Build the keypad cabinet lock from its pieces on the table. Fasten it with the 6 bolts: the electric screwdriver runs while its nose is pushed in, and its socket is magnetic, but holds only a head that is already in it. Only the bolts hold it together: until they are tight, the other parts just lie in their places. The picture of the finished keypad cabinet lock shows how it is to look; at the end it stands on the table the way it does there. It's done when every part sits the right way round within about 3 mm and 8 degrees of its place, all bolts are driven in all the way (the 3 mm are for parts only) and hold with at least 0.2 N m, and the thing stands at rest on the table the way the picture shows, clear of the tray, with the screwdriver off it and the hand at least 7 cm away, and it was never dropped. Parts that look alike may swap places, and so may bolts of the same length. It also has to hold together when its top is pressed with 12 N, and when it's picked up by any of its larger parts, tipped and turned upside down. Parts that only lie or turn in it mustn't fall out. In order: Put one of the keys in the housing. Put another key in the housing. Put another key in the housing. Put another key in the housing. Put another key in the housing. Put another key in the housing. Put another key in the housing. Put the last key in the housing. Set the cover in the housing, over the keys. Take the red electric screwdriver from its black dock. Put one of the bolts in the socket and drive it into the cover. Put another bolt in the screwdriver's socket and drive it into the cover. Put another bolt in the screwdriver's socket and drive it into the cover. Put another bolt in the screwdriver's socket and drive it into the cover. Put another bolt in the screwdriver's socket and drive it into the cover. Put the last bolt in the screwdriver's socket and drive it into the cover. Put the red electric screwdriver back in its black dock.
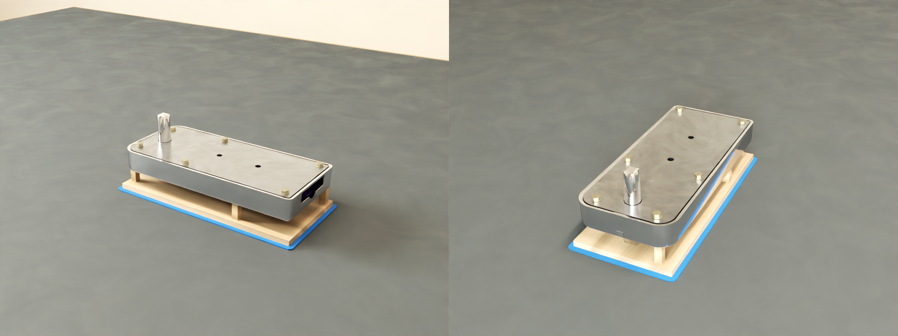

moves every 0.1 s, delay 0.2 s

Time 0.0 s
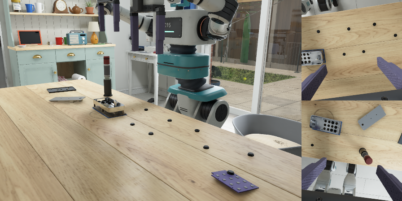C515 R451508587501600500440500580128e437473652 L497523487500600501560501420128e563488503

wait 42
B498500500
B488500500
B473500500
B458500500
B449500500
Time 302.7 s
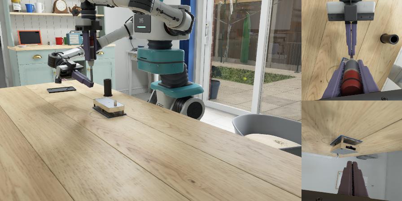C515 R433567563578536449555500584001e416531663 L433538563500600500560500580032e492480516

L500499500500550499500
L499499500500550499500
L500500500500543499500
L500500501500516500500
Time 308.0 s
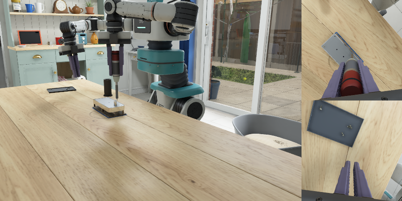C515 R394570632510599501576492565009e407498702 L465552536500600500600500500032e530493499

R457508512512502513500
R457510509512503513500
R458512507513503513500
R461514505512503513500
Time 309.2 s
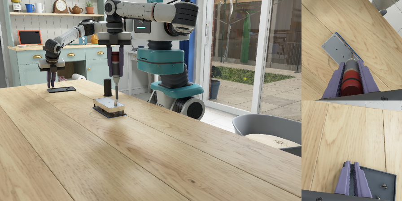C515 R356585640473587541583500556009e406503677 L465552536500600500600500500032e530493499

hold
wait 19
R500503501 L499500500
R500506501 L499501499
R500507501 L499502499
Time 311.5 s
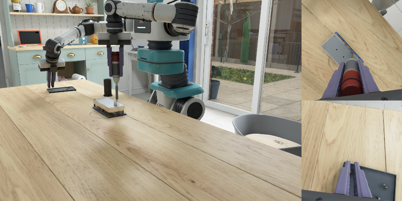C515 R356585640473587540583500556009e406504677 L464552536500600500600500500032e530493499

R500506501 L500503500
R500504501 L501503500
L500502500
hold
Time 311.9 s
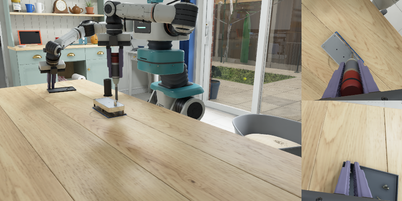C515 R356588640473587540583500556009e406505677 L464553535500600500600500500032e530493499

hold
R500501500500500500491 L500499500
hold
hold
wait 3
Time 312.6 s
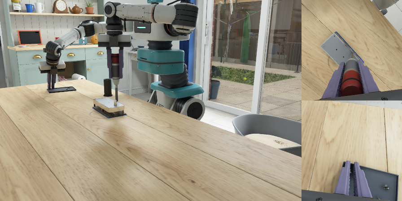C515 R356588640473587540583500556002e406505677 L464554535500600500600500500032e530493499

hold
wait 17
R501496500499500499500 L500501500
R502490499497500498500 L500504500
R504483495495500496500 L500505501
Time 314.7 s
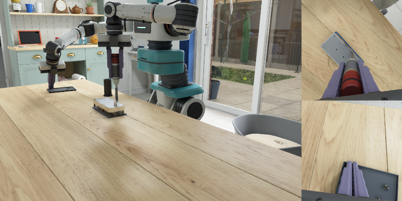C515 R356587640473588540583500556002e406504677 L464554535500600500600500500032e530493499

R508479491493500494500 L500507500
R513479487492499494500 L500506500
R518481483491499493500 L500505500
R520483479491499493500
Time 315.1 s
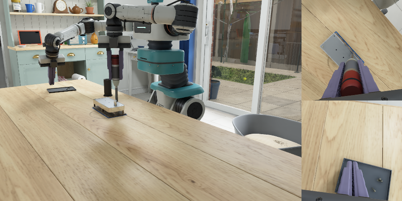C515 R360579636480593530582500557002e405500682 L464555535500600500600500500032e530494499

R521486477491499493500
R522488477491499493500
R523490477491499492500
R523492476491499492500
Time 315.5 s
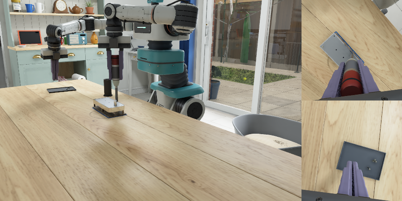C515 R370572627489598517581499558002e405498685 L464555536500600500600500500032e530494499

R523494475491499493500
R524495474491499493500e500499500
R524495475491499493500
R524496475491499493500 L500505500
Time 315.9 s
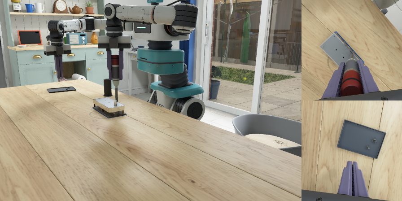C515 R380569616500600503580498560002e405498685 L464555536500600500600500500032e530494499

R524497475491499492500
R524496475490499492500
R524497475490499493500
R524498475491499493500
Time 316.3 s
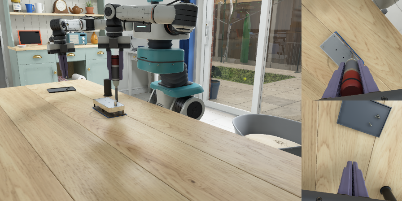C515 R391567605511599489579498561002e405500684 L464555536500600500600500500032e530493499

R524498475491499493500
R524498475491499493500
R524498475490499493500
R524499475491499493500
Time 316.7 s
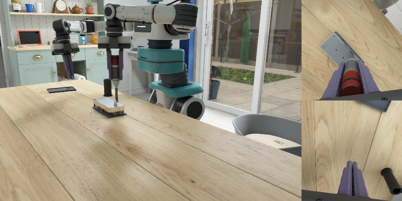C515 R402565594522595476578498563002e405504683 L464556536500600500600500500032e530493499

R524499475491499493500
R524500475491499493500
R524501475490500493500
R524501475490500492500
